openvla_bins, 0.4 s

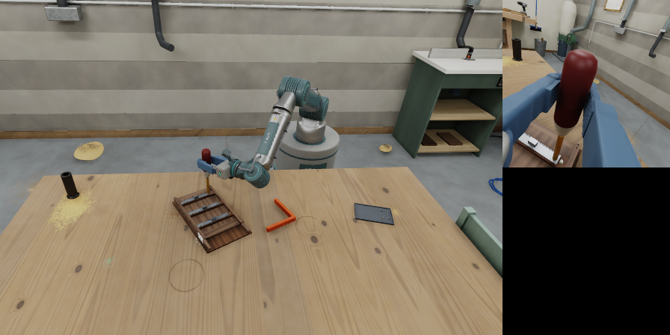R -173 -34 1297, -78 -25 57, 62 -42 66, 32. Base. Camera 1654, 3 -82 -56

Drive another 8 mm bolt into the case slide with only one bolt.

128 125 126 128 128 128 66 128 128 128
